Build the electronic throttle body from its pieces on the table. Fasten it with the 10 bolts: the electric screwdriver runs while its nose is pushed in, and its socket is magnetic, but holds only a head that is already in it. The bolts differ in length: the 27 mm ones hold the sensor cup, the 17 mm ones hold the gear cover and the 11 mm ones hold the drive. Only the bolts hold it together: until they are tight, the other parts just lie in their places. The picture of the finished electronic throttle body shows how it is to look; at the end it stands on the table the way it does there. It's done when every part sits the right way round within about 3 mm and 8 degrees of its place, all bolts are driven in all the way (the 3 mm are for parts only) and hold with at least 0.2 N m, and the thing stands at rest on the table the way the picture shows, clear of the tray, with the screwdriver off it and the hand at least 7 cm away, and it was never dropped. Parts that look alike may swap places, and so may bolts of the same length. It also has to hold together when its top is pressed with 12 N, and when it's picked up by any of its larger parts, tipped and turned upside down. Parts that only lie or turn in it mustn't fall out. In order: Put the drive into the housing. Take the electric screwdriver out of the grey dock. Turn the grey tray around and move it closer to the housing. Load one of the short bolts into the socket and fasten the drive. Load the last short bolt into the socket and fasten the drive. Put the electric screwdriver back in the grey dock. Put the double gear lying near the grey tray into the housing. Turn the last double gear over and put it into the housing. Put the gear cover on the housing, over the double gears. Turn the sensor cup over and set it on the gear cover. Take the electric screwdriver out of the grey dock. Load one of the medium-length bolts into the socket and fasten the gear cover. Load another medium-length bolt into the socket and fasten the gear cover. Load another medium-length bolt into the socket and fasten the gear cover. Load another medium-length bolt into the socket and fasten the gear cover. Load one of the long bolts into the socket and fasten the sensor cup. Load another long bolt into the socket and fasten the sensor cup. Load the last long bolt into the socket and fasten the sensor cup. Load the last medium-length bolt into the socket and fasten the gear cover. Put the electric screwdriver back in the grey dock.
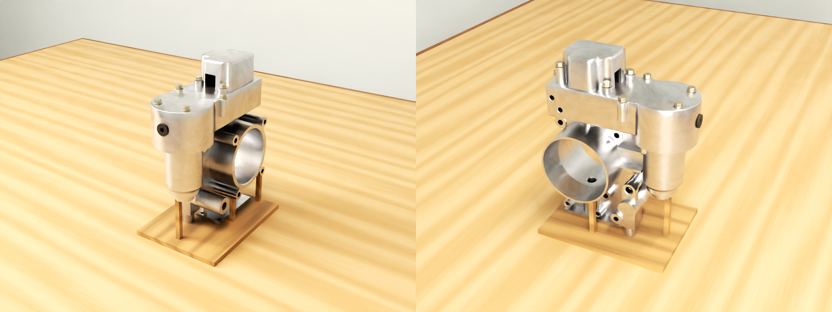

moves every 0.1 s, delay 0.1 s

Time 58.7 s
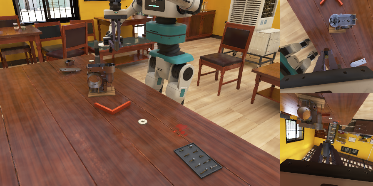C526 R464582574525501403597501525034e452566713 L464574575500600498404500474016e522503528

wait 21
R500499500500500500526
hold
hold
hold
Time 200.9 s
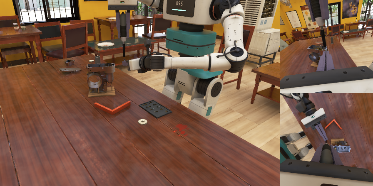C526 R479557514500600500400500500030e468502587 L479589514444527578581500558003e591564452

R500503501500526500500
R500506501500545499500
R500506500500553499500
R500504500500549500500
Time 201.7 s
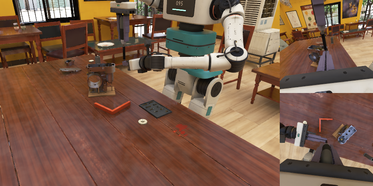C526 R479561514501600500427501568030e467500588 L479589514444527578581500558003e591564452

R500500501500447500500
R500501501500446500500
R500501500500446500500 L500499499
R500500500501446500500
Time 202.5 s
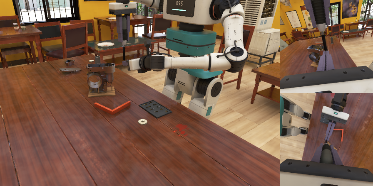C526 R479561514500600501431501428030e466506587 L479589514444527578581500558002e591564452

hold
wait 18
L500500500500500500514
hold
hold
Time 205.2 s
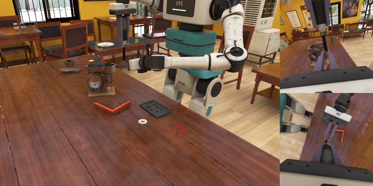C526 R479561515500600501433501426030e466507587 L479589514444527578581500558017e591564452

R495496503500504500500 L506499492500500498500
R488498508500510500500 L511502487500499493500
R479502514500517500500 L516506484500498487500
R470509519500523500500e491502523 L521514483500497479500
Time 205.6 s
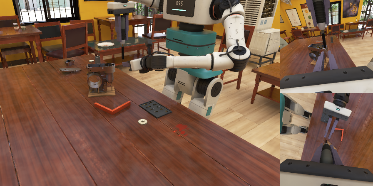C526 R476561516500600501428501431030e466506589 L482589510445530578581496559017e593562450

R464515521500526500500 L525520484499495473503
R464519521500527500500 L527523485499493469500
R467521519500525500500 L528524484498491468500
R474521515500518500500 L529525484496489468500
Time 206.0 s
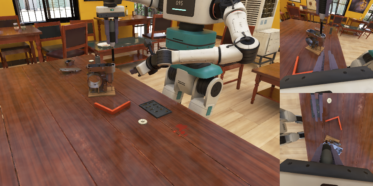C526 R462567525501600501407501463030e462509599 L492597503454550574569468565017e596552445

R483519510500511500500 L530526484495488469496
R491513505500506501500 L530525484495486470500
R497507501 L530524484493484470500
R500502500 L529524484491483471500
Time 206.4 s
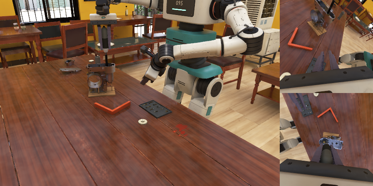C526 R454576530501600501402501482030e460513604 L505608496471573562534447578015e597543442

R500500500 L528524484491483473500e491486498
L529523482489481474500
L530522480487480475500
L529522482486480477500
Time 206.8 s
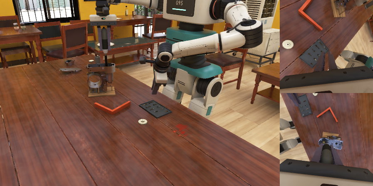C526 R454577530500600501402500483030e460514604 L518618488491589544490455589014e594537441

L527521484485479479503
L525519484485480481500
L522517486486483484500
L516512490490488489500
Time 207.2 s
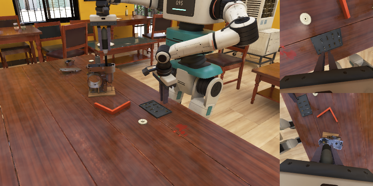C526 R454577530500600501402501482030e460514604 L530628480511597524452484586014e589536442

L510507495494493493496
L505503497497496497500
hold
L500500500500500500506
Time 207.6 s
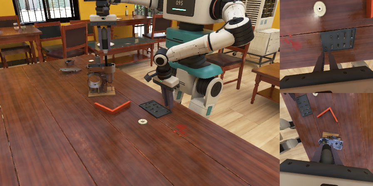C526 R454577530500600501402501482030e460514604 L535632477520597515440500580017e586536443

hold
hold
hold
hold
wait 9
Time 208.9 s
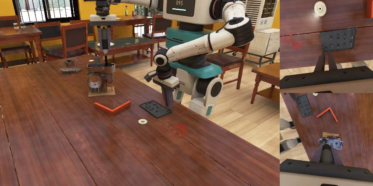C526 R454577530500600501402501482030e460514604 L535632477520597515440500580013e586536443

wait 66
R500501500 L499502501
R500506499 L498506502
R500508498 L499510502
R500506498 L499510501499500500500
R501503498 L499508501
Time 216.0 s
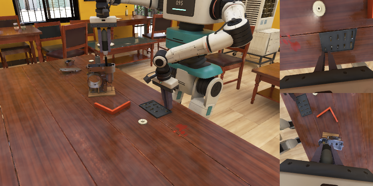C526 R454579530500600501402501482030e460515604 L534634478520597515440500580013e585538443

R501501499 L499504502
R500501500 L499502502
R500502500 L499502501
L499502500
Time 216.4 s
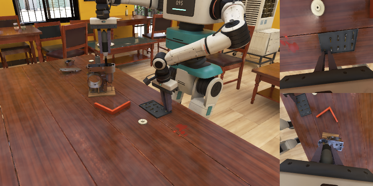C526 R454580529500600501402500482030e460515603 L534636478520597514440501580013e584539444

R501500500 L499502500
hold
hold
hold
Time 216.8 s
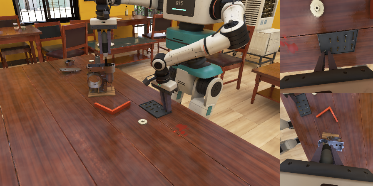C526 R454581529500600501402500482030e460516603 L533637479520597514440501580013e583539444

R500499500500500499500
hold
R501499500
hold
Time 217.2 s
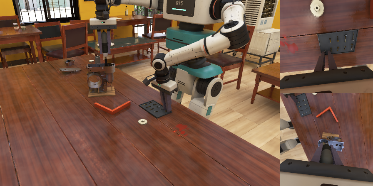C526 R453581529501600501402501483030e460516603 L533637479520597514440500580013e583539444

hold
hold
hold
hold
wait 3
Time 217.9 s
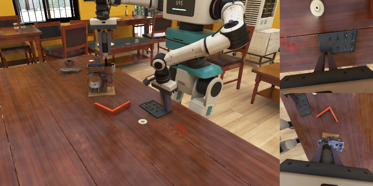C526 R454581529500600501402500482030e460516603 L533637479520597514440501580013e583539444

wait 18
L500500500500500500487
R501500500 L501500500
R501502500 L502501501
R501504500
R501504500
R501505500
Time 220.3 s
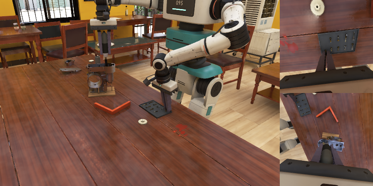C526 R454581529500600501402500483030e460516603 L534637479520597514440501580003e583539444

R501506500
hold
R500505500
hold
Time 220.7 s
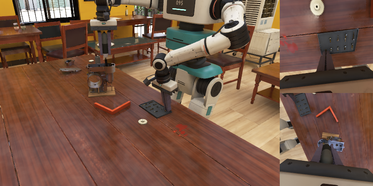C526 R454582529500600501402500483030e460516603 L534637479520597514440501580003e583539444

hold
hold
R500505500 L499499500
L497492501501502501500
